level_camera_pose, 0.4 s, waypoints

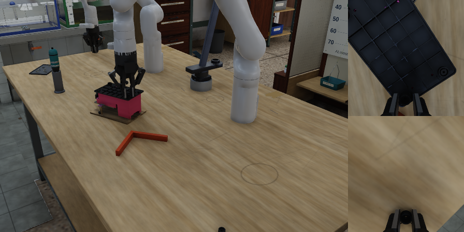R -484 555 1990, 0 100 0, -96 0 27, 15. L -165 458 1101, 0 100 0, 91 0 41, 20. Camera 586, 0 46 89, 100 0 0
R379639747500600500404500527015 L459615525500600500591500541020

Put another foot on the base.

R380632744500600500404500527000 L461611521500600500590500544020
